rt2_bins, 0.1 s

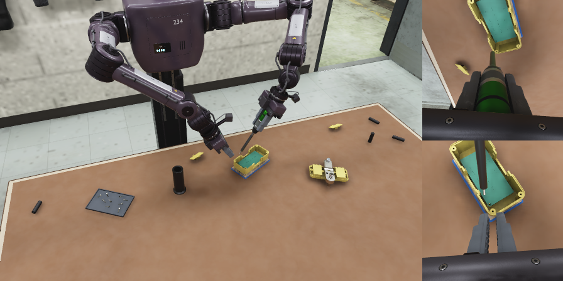R 459 135 851, 8 54 -84, 100 -2 8, 9. L 453 247 955, -1 -47 -88, 100 0 -1, 30. Base. Camera 1356 -212 1736, -73 22 -65, 30 95 -1

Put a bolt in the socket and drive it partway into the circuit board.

0 131 141 124 138 126 129 255 129 135 128 150 128 128 255 128 128 128
